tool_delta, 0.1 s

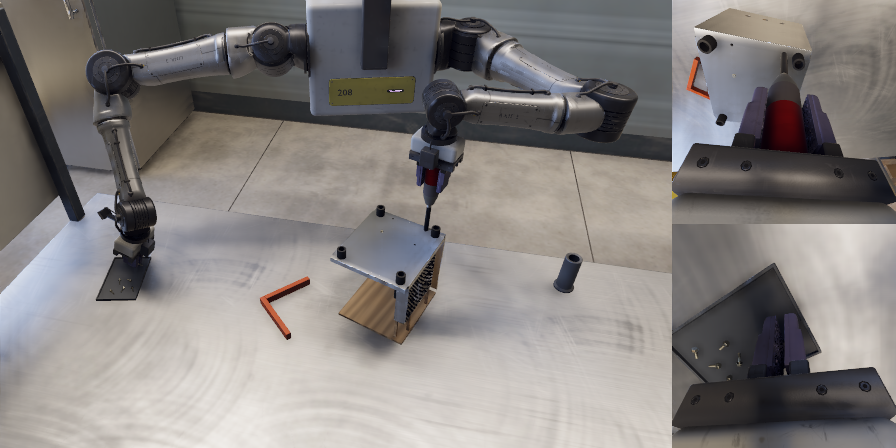R -528 939 992, -32 94 11, 33 0 94, 6. L 196 636 904, 0 100 0, 84 0 -54, 34. Base. Camera 960, 0 64 77, 100 1 0

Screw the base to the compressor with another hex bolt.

R499500502500500500494 L500500504500499500466
